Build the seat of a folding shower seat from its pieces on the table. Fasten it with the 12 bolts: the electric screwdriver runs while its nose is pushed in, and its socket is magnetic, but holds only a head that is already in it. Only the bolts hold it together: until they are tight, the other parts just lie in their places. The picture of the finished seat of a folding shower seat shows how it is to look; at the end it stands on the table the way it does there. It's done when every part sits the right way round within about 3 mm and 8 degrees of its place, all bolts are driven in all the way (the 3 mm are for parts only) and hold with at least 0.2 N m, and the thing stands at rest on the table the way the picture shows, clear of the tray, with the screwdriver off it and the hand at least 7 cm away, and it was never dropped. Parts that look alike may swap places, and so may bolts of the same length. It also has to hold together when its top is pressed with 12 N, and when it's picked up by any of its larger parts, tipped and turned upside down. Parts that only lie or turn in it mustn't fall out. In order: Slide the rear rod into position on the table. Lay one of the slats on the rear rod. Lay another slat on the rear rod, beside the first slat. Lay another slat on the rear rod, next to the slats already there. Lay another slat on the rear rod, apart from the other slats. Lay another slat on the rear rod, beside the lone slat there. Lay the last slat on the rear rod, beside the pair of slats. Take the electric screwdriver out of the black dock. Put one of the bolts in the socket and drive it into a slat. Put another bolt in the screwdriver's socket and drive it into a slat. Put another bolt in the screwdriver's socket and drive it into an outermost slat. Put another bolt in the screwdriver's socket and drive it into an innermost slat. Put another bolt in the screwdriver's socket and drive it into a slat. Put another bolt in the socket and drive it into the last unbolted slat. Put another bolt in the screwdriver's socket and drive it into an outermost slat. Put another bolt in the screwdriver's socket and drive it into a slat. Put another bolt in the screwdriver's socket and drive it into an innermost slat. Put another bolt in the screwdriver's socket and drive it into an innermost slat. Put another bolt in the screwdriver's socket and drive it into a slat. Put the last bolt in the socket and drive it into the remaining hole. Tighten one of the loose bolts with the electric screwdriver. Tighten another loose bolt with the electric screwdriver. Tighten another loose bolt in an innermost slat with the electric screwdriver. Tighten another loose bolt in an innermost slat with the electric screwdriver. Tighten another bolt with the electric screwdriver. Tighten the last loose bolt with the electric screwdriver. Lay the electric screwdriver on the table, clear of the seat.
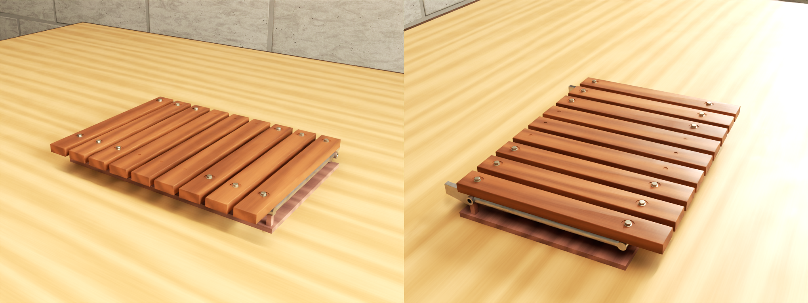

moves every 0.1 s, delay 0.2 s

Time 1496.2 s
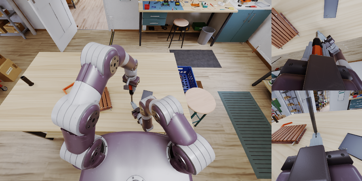C556 R491710360451513586587500549002e517634315 L492665360499600498589500455031e474559314

L500499501
L499499500
L499499499502501499500
L499499499502506500500
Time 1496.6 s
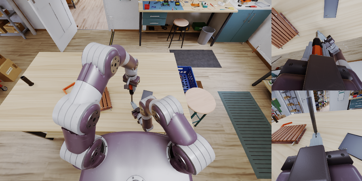C556 R491710360451513586587500549002e517634315 L492665361499600498589500455031e474560314

L500499499501513500500
L501499499501526500500
L501499498501539500500
L501499498501545500500
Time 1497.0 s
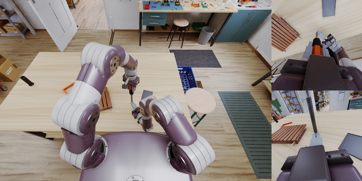C556 R491710360451513586587500549001e517634315 L492665361499600498581499441031e473559314

L501499498501547500500
L501498499501547500500
L500498499500544500500
L500498499501513499500
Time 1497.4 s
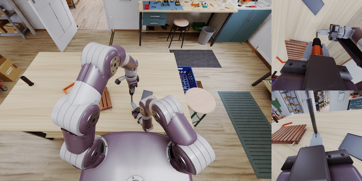C556 R491709360451512586587500549002e517634315 L492665360499600499524499403031e474559314

L500499499501472499500
L501498499501452500500
L501498500501447500500
L500499500501447499500
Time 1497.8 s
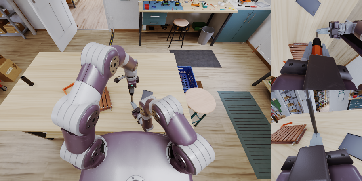C556 R491710360451512586587500549002e517634315 L492665360499600499537499407031e474559314

L500499500501449499500
L500499499500466499500
hold
L500499499501498500500
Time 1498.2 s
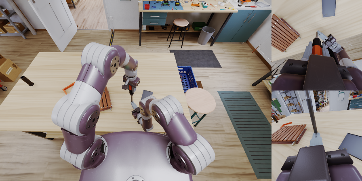C556 R491710360451513586587500549002e517634315 L492665360499600499587501450031e474559314

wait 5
L500498499
L500496499
hold
hold
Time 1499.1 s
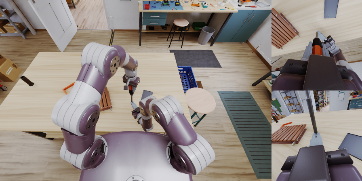C556 R491710360451512586587500549002e517634315 L492665360499600499589501454031e473559314

hold
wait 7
R500500499500500500518
hold
L500497499
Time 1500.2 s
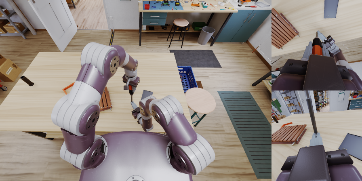C556 R491709360451512586587500549002e517634315 L492665360499600499589501454031e473559314

hold
hold
L500498499499500500500
R501499498
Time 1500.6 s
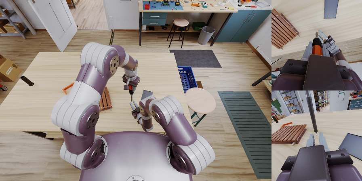C556 R491710360451512586587500549020e517634315 L492664361499600500589501454031e473559313

R502499495
R504499493
R508499492499501498500 L500497498
R511500494497501495492 L498495499500499500500
